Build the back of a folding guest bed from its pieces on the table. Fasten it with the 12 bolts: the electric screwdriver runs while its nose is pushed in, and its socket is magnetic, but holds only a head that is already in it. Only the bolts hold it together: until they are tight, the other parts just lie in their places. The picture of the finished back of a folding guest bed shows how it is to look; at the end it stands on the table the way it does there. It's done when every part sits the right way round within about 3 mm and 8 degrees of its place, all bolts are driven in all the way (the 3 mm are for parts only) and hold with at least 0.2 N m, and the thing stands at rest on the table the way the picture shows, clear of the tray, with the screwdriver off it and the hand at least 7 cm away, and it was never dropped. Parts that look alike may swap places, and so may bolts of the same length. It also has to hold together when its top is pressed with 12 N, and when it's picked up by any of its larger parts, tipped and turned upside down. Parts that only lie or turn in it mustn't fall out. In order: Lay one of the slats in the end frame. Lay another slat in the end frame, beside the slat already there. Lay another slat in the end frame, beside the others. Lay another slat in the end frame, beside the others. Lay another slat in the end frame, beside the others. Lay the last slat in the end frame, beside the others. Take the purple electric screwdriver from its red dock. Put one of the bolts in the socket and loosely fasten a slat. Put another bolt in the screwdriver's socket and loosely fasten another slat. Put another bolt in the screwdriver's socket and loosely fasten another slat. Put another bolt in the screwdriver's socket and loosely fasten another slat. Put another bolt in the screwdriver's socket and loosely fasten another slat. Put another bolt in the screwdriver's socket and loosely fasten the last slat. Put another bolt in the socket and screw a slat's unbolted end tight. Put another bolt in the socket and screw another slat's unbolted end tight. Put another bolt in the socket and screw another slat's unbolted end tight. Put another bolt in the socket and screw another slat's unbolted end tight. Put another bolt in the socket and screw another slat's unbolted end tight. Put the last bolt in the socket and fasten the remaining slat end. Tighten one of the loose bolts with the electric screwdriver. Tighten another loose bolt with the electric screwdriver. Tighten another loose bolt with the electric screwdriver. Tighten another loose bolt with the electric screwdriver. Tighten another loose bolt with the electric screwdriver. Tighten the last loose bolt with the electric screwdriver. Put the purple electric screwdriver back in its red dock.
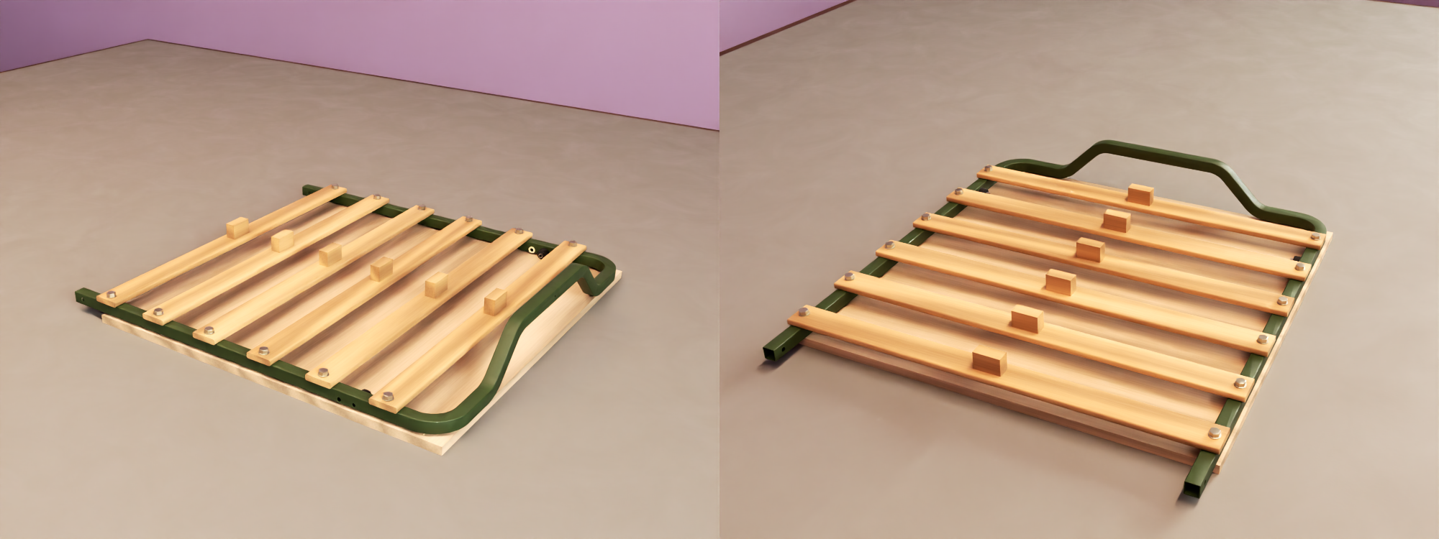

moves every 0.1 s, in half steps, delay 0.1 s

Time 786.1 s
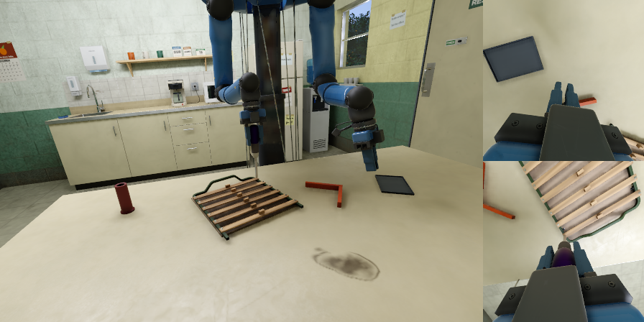C519 R509560466502599484401500484038e478513549 L600577421518596480427499431011e591511511

hold
hold
hold
hold
hold
hold
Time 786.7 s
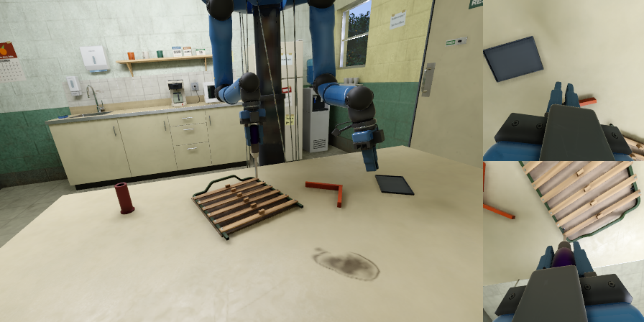C519 R509560466502599484401500484038e478513549 L600577421518596480427499431011e591511511

hold
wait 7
R498502501
R498504501
R500506503
R500508503
